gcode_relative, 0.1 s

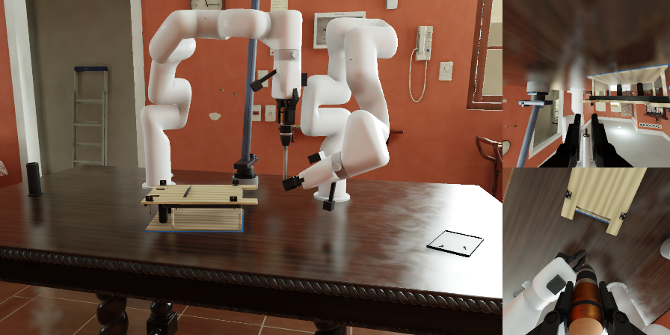R 330 201 305, 1 0 -100, -84 -54 -1, 34. L 338 226 111, -31 -85 -42, 94 -34 0, 14. Camera 1505 368 386, -96 -22 -19, -22 97 1

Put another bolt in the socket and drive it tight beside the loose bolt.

T1 G91 G1 X0.0 Y0.0 Z0.0 A0.0 B0.0 C0.0 S23.8
